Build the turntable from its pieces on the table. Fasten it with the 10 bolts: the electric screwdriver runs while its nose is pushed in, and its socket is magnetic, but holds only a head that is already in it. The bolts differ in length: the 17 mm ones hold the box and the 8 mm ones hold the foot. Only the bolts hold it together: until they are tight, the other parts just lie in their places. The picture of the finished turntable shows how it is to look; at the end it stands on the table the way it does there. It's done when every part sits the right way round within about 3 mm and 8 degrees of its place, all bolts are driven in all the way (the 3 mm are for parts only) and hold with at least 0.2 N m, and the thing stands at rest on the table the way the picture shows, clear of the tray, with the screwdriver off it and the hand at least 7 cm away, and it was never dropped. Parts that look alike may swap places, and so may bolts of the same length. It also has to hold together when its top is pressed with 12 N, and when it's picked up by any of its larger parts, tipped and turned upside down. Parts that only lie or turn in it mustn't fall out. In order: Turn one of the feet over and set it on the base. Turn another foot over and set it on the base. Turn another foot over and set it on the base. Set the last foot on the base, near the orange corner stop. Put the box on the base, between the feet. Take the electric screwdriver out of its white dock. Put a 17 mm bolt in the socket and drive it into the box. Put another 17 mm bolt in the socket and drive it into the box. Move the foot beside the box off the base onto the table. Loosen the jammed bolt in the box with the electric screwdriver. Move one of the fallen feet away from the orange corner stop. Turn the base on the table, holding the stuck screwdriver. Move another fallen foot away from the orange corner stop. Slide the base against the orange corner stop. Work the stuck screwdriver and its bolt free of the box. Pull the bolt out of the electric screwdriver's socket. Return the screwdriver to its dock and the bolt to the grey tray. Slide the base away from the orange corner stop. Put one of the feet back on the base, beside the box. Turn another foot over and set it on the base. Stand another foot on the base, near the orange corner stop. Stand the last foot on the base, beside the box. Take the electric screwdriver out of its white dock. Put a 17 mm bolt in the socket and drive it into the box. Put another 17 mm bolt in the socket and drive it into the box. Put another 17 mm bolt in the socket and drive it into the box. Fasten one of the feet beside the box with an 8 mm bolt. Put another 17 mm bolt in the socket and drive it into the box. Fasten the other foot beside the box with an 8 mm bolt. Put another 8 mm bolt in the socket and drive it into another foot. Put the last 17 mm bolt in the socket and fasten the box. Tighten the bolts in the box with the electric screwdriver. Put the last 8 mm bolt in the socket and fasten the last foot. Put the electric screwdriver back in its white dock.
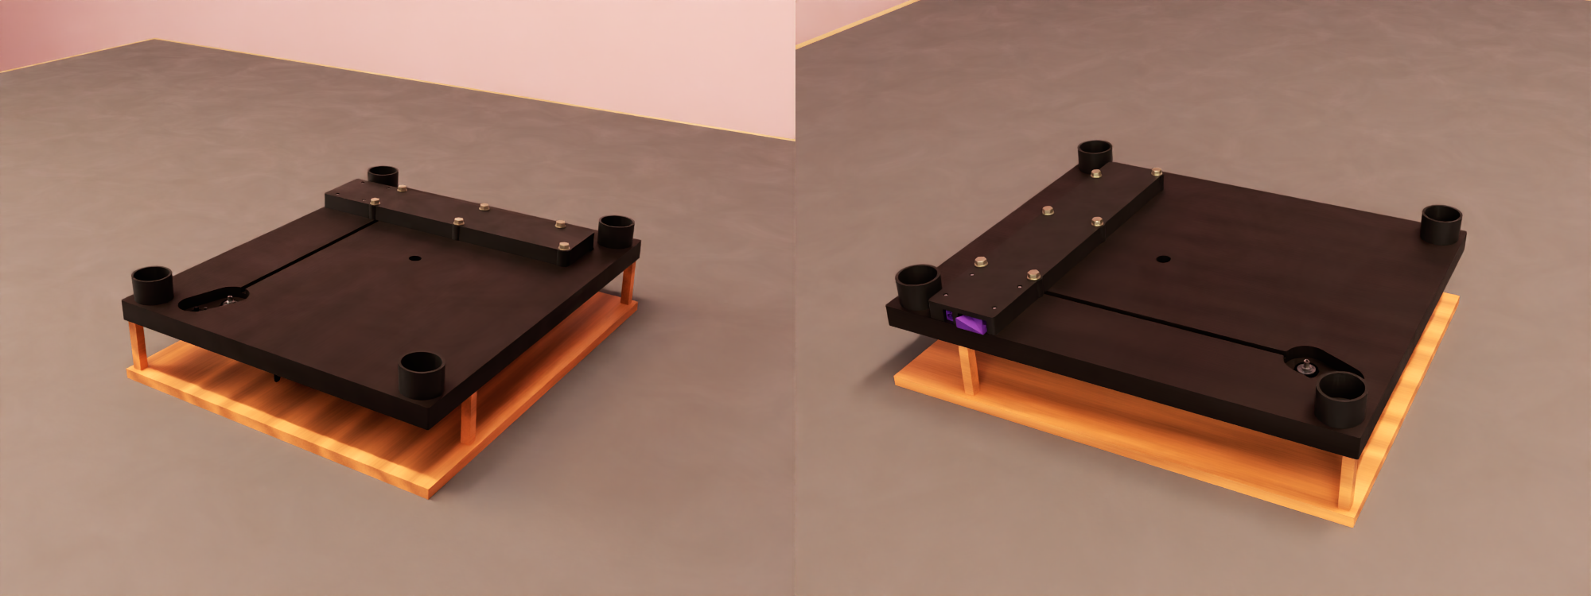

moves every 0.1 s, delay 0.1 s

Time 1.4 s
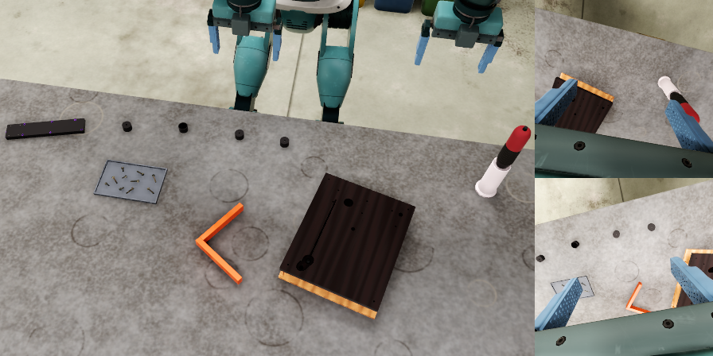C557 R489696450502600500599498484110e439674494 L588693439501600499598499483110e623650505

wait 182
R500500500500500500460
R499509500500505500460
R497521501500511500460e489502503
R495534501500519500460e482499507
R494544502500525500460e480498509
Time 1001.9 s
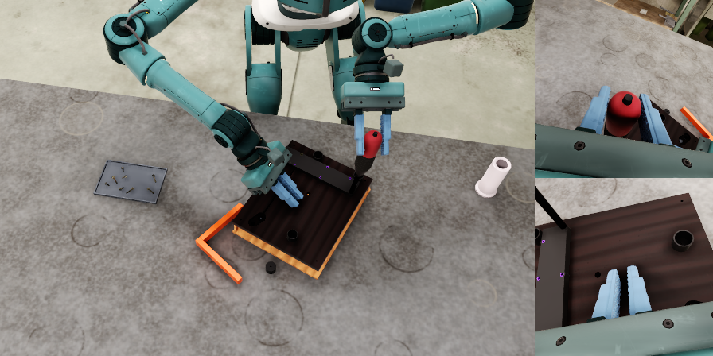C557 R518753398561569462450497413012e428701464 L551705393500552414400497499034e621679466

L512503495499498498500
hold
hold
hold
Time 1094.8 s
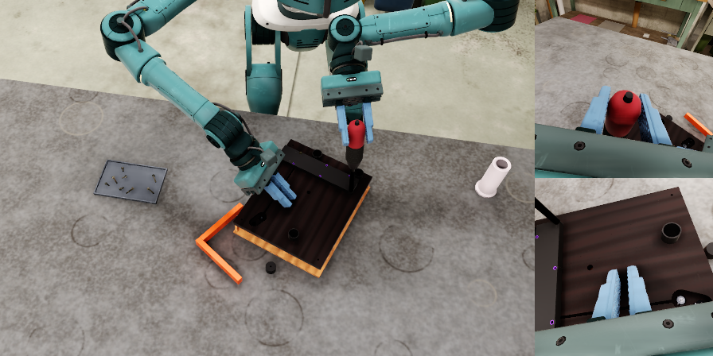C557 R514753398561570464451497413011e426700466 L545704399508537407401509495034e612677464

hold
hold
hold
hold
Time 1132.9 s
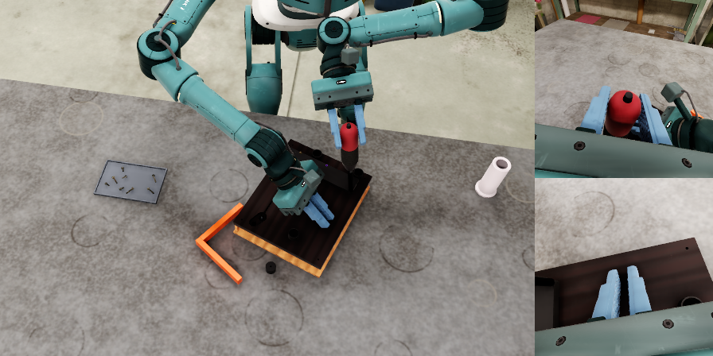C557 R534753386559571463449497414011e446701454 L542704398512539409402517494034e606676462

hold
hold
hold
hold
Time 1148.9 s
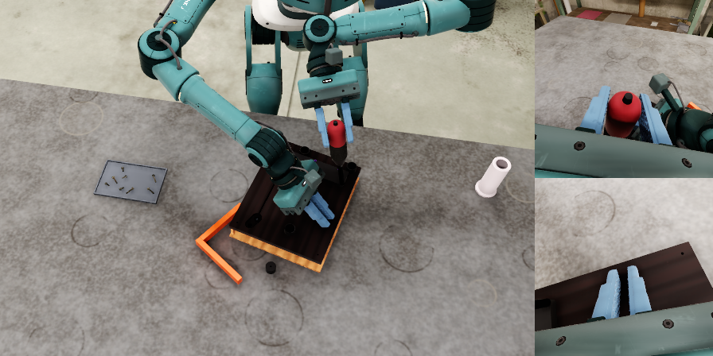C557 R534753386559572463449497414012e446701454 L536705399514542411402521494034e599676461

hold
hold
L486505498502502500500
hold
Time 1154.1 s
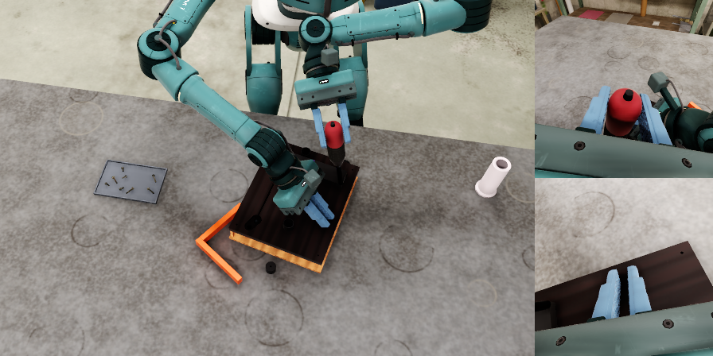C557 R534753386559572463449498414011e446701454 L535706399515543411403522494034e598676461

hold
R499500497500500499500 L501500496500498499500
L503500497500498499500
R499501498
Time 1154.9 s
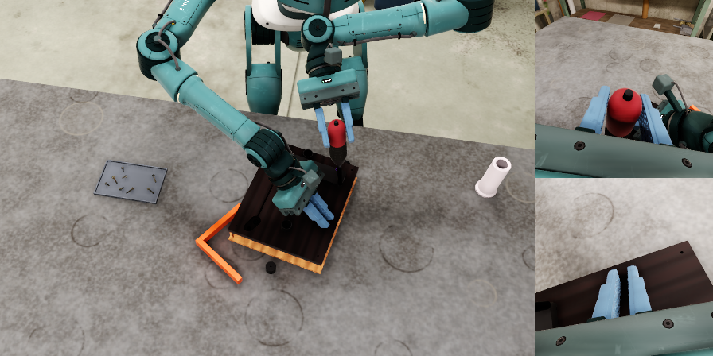C557 R533752386559571463449498414011e446701454 L536705399517541411403521491035e599676461

hold
hold
hold
hold
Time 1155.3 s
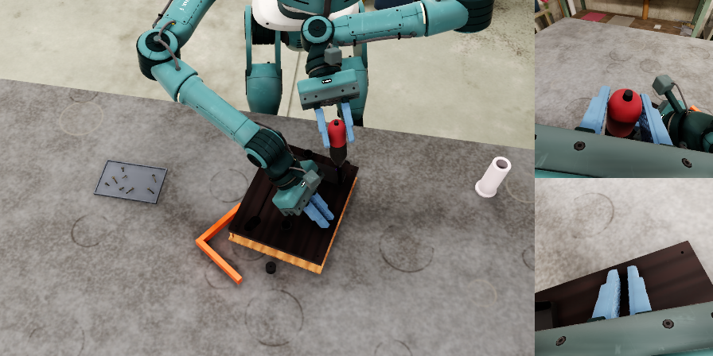C557 R533752386559571463449498414012e446701454 L536705399517541410403521491035e599676461

hold
hold
hold
L497503499
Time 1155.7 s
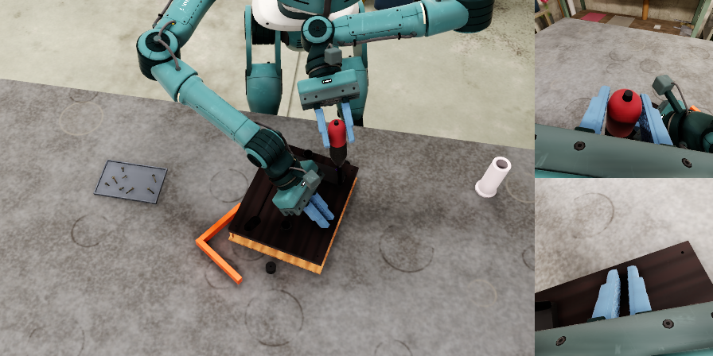C557 R533752386559571463449498414011e446701454 L536705399517541410403521492036e599676461

L499502500
L501502500
R500502499 L502501500
R500502499 L501501500
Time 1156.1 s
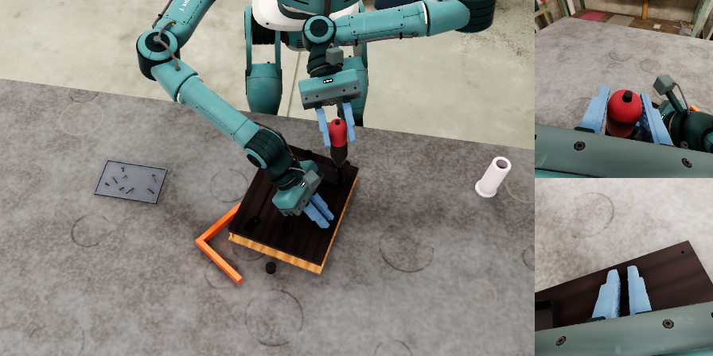C557 R533752386559571463449498414012e446701454 L537705399516542411402520492036e600676461

L500501501503500497500
hold
hold
hold
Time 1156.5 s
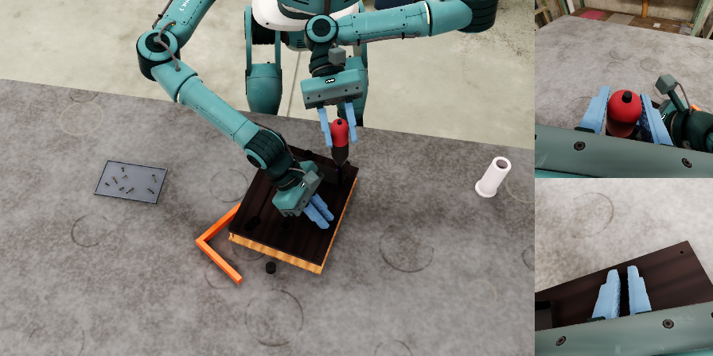C557 R533753385559571463449498414012e446701454 L538705399516542411402521492036e601676462

hold
hold
hold
hold
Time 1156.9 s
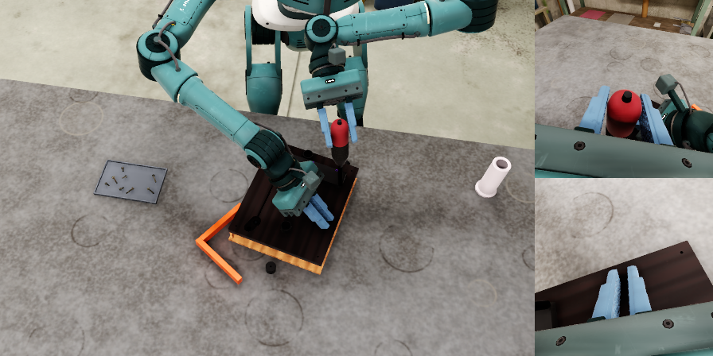C557 R533753385559571463449498414011e446701454 L538705399516542411403521492036e601676462

hold
hold
hold
hold
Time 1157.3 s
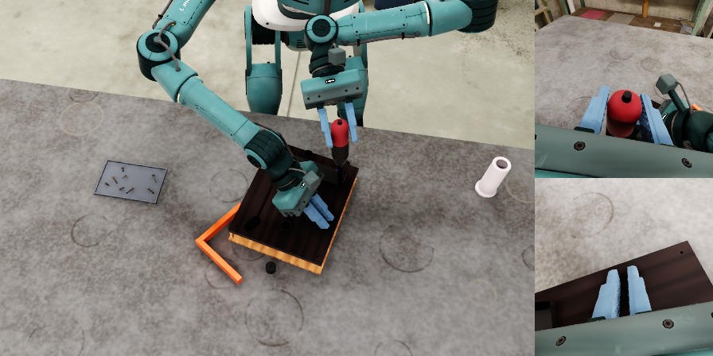C557 R533753385559571463449498414011e446701454 L538705399516542411403521492036e601676462

hold
hold
hold
hold
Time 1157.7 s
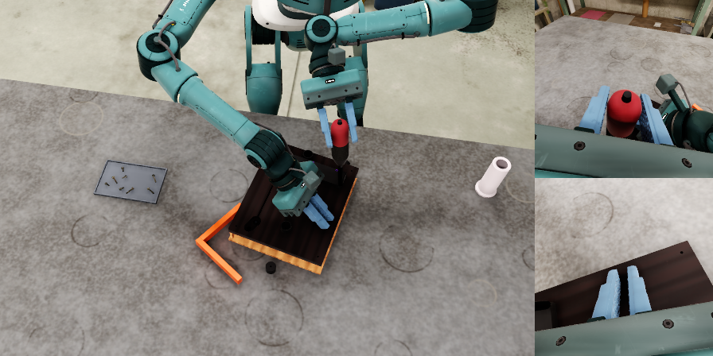C557 R533753385559571463449498414011e446701454 L538705399517542411403521492036e601676462

hold
hold
L499500500
R500503500 L501499501502500500500
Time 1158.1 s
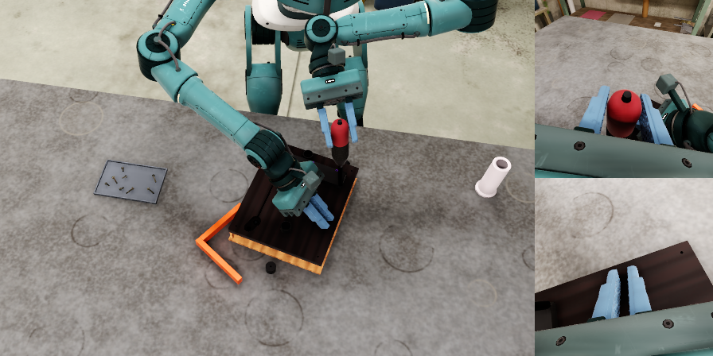C557 R533753385559571463449498414011e446701454 L538705399517542411403521492036e601676462

R500504500 L502499502502500501500
R499505500 L503499502502500502500
R499507500 L502499502502500502500
R499509500 L501501500
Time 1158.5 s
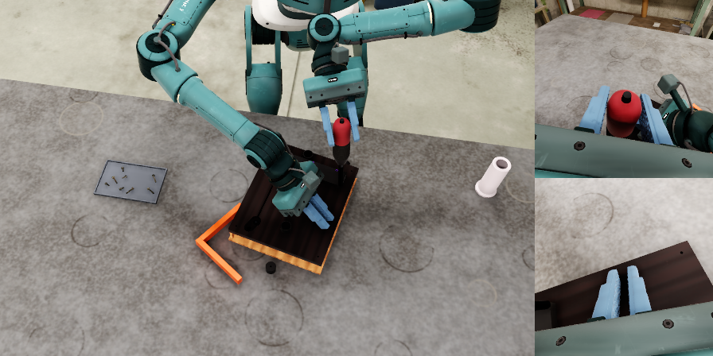C557 R533753385560571462449498414011e446702454 L539705401515542411402518492036e603676462

R500510501
hold
L499501498
hold
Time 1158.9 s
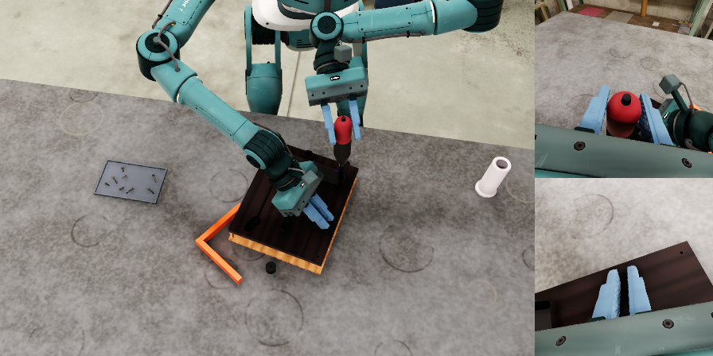C557 R533753385560570462449497414011e446702454 L539705401515543411402518493036e603676462

hold
hold
hold
L500501499
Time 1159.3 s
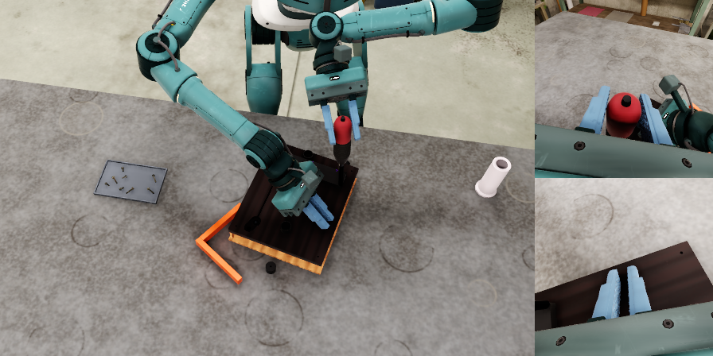C557 R533753385560570462449497414011e445702454 L539705401515543411402518493036e603676462

hold
hold
hold
hold
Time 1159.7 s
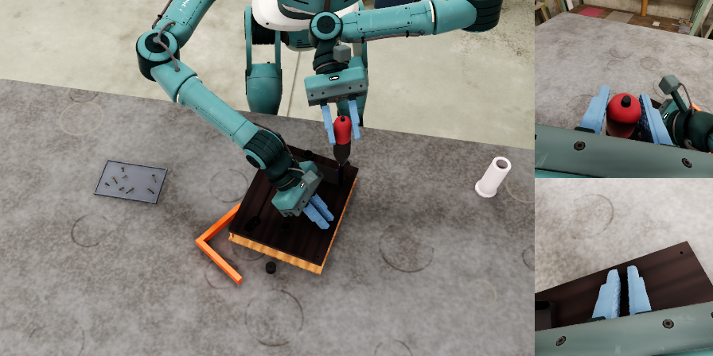C557 R533753385560570462449497414011e445702454 L539705400515543411402519492036e603676462

hold
L501502499500500500500
R500510500 L501501500500500502500
L501501500499500502500
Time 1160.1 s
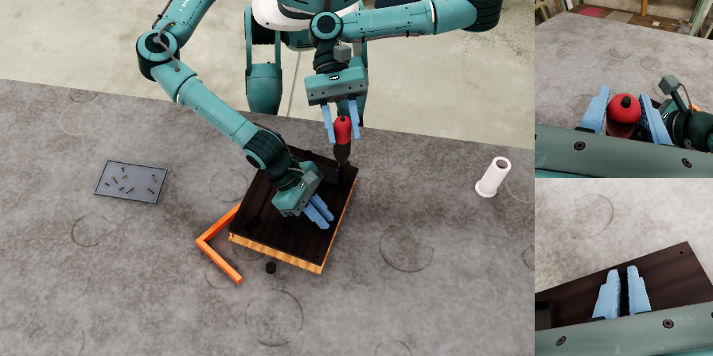C557 R533753385560570462449497414011e445702454 L539704401515543411402518493035e603676462

R499511500 L501500499498500502500
L501500499498500502500
hold
hold
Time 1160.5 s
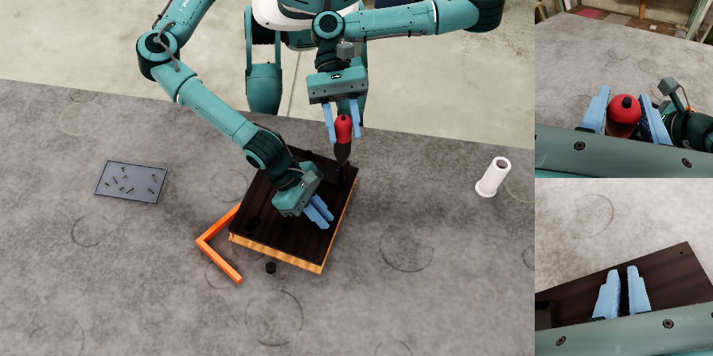C557 R533753385560570462449498414011e446702454 L540704401513541410401515492035e604676462

hold
hold
hold
hold
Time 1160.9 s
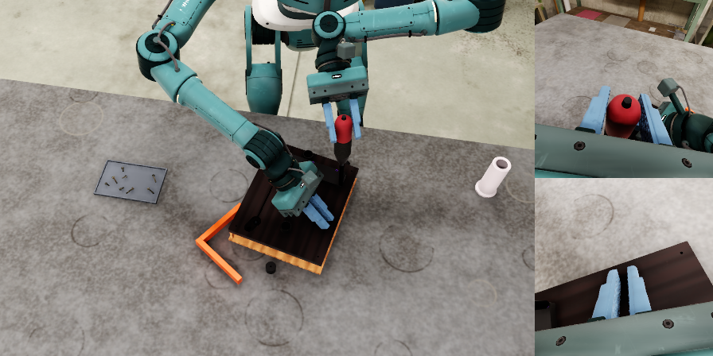C557 R533753385560570462449498414011e445702454 L540704401513541410401514492035e605677462

hold
hold
hold
hold
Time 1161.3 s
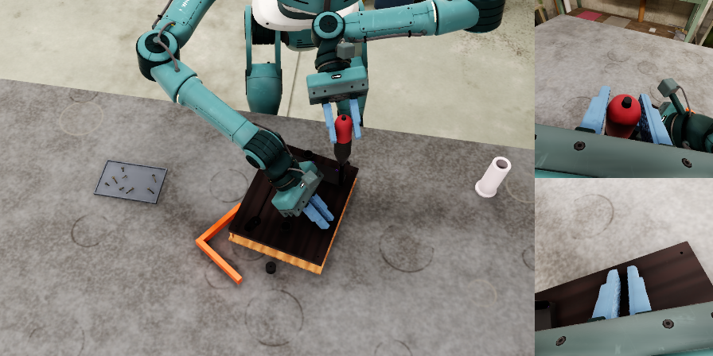C557 R533753385560570462449498414011e445702454 L540704401513540409401514492035e605676462

hold
L500502499
hold
hold
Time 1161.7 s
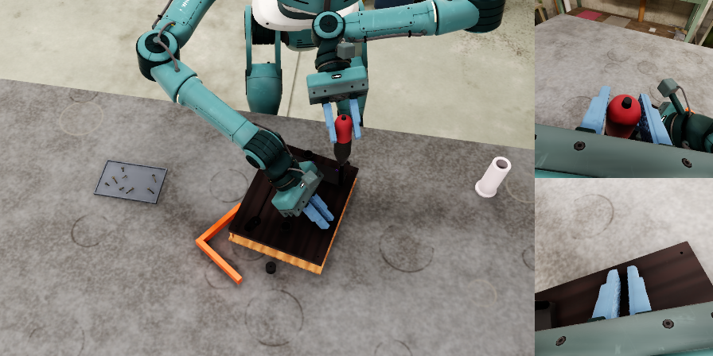C557 R533753385560570462449498414011e445702454 L539704401513540409401514492035e605677462

hold
L499501499
L499501499501500501500
L499500499
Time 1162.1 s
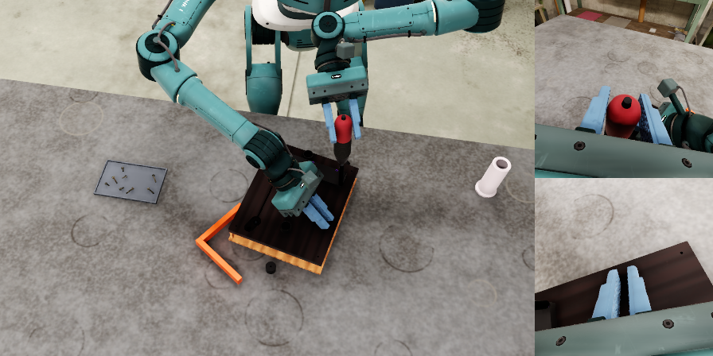C557 R533753385560570462449498414011e445702454 L539704401513540409401514492034e604677462

hold
hold
hold
L500500500500500500500
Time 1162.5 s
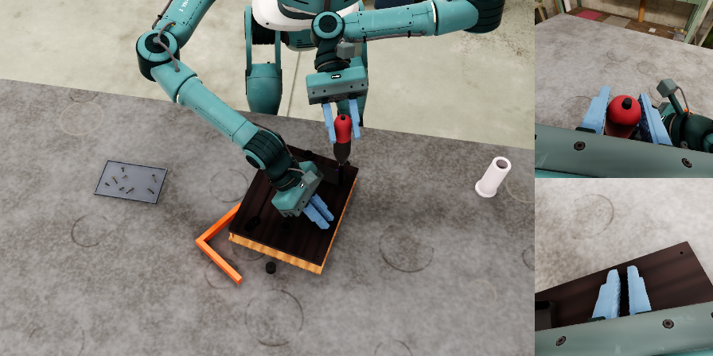C557 R533753385560570462449498414011e445702454 L539704401513540409401513492034e604677462

hold
hold
hold
hold
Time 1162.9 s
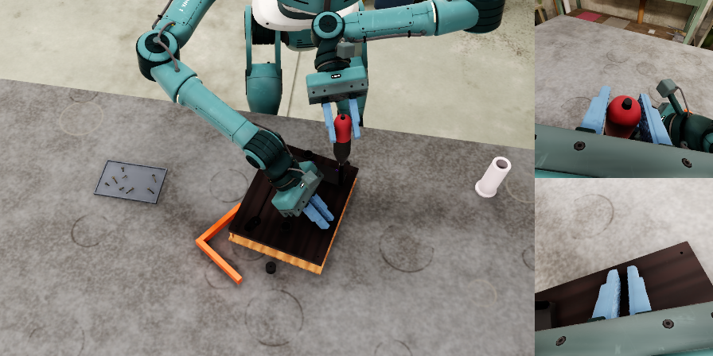C557 R533753385560570462449498414011e445702454 L539704401513540409401513492034e605677462

L499501499
hold
hold
hold
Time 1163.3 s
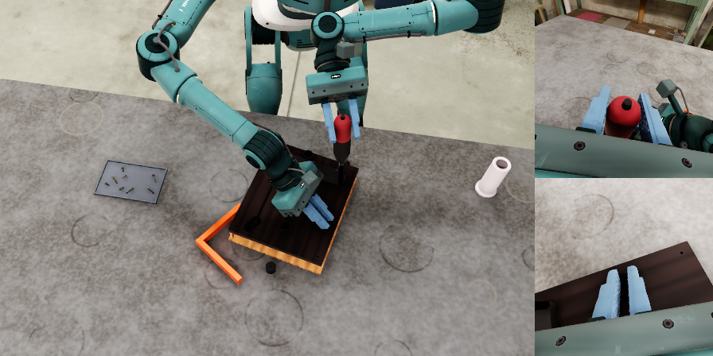C557 R533753385560570462449498414011e445702454 L539704401513539409401513492034e604677462

hold
L501501499
L503502499
L504501499502500501500
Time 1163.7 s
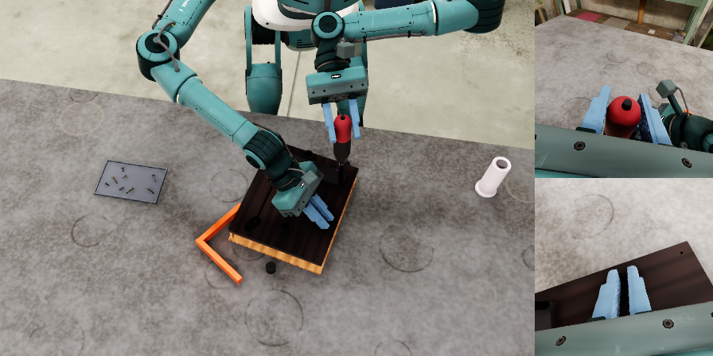C557 R533753385560570462449498414011e445702454 L539704401513539409401513492034e604677462

L504501499
L503501499
L502502499
hold
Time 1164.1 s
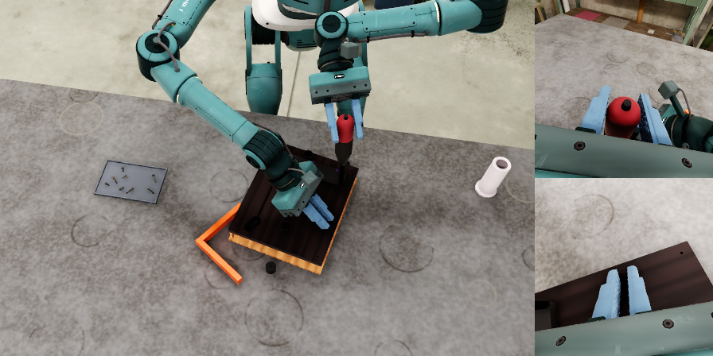C557 R533753385560570462449498414011e445702454 L541704401512540409401512492035e606677462

hold
hold
hold
L500502499501500500500
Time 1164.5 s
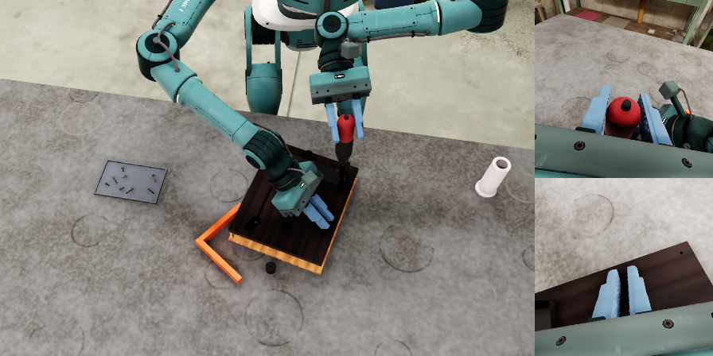C557 R533753385560570462449498414011e446702454 L541704401512540409401512492035e606677462

hold
hold
hold
hold
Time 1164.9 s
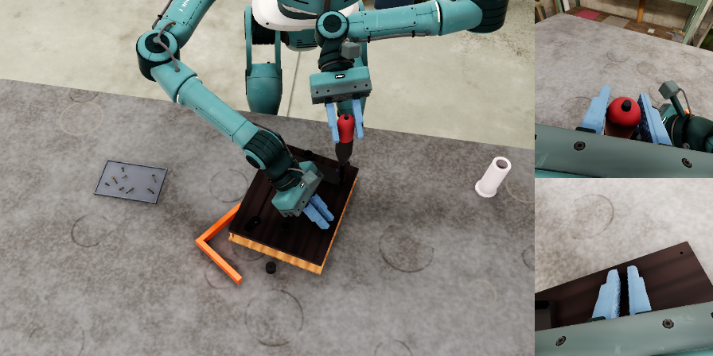C557 R533753385560570462449498414011e446702454 L541704401512540409401512492035e606677462

hold
hold
hold
hold
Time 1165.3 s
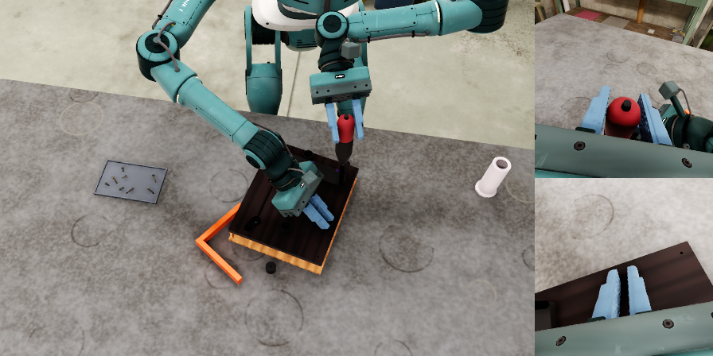C557 R533753385560570462449498414011e445702454 L541704401512540409401512492034e606677462

hold
hold
hold
hold
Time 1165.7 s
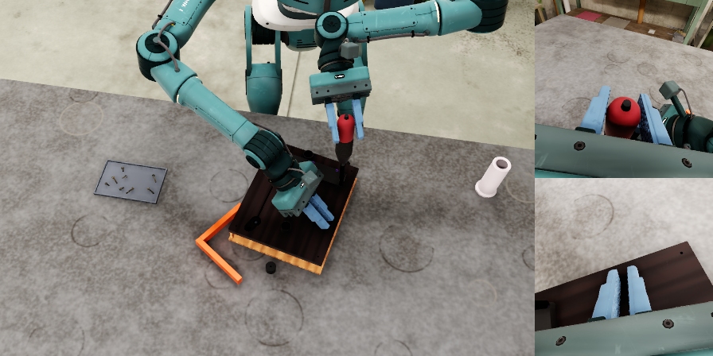C557 R533753385560570462449498414011e446702454 L541704401512540409401512492035e606677462

hold
hold
hold
L501501499
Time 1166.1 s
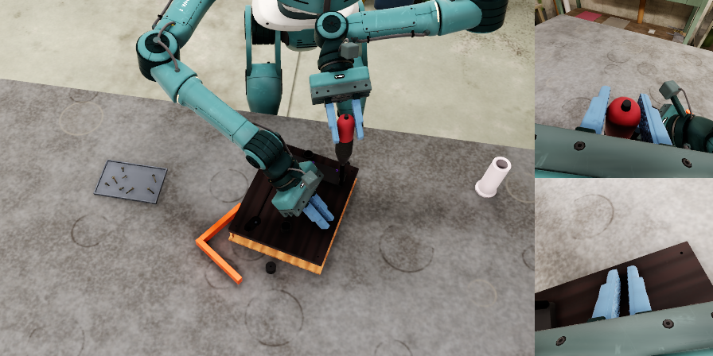C557 R533753385560570462449498414011e445702454 L541704401512540409401511492034e606677462

hold
hold
hold
hold
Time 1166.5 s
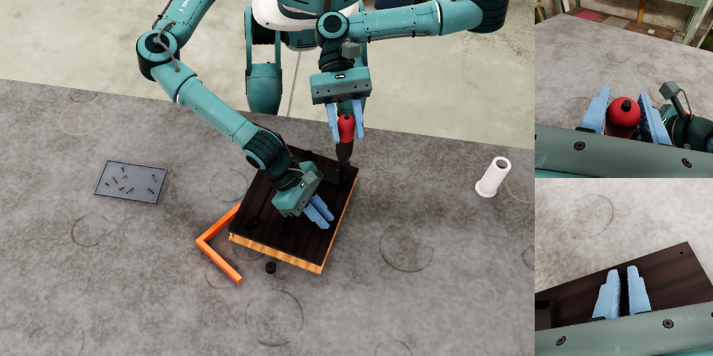C557 R533753385560570462449498414011e445702454 L541704401512540409401512492035e606677462

hold
L500502499
hold
L500501500
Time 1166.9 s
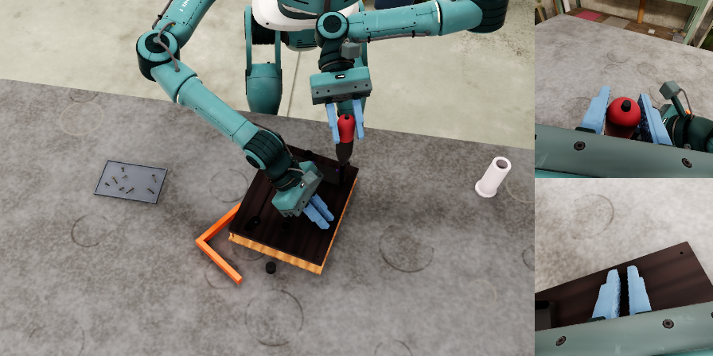C557 R533753385560570462449498414011e446702454 L541704401512540409401512492035e606677462

hold
hold
hold
hold
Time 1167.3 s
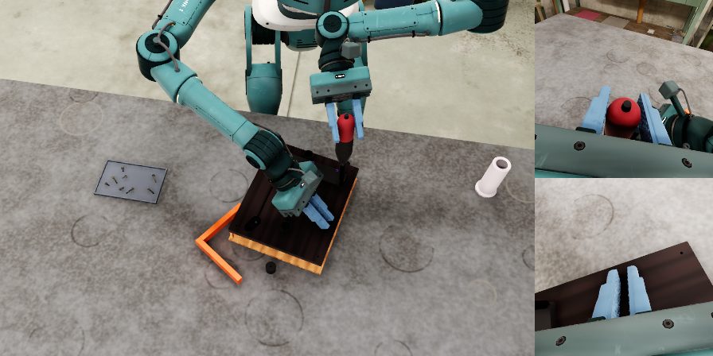C557 R533753385560570462449498414011e445702454 L541704401512540409401512492035e606677462

hold
hold
hold
hold
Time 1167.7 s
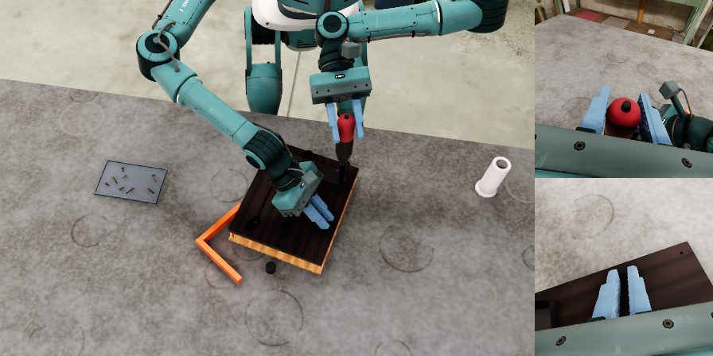C557 R533753385560570462449498414011e445702454 L541704401512540409401512492035e606677462

R499511501
L500502499
hold
hold
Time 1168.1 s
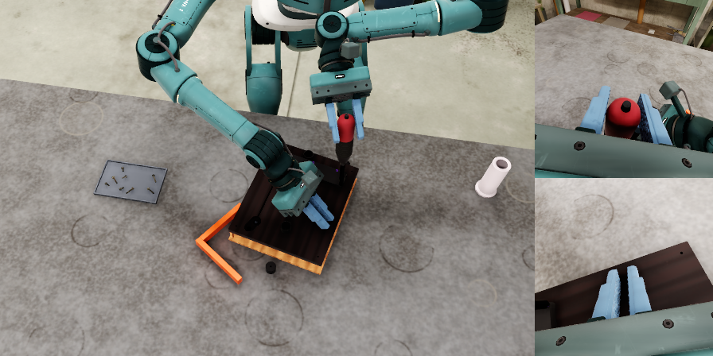C557 R533753385560570462449497414011e445702454 L541704401512539409401512492035e606677462

hold
hold
hold
hold
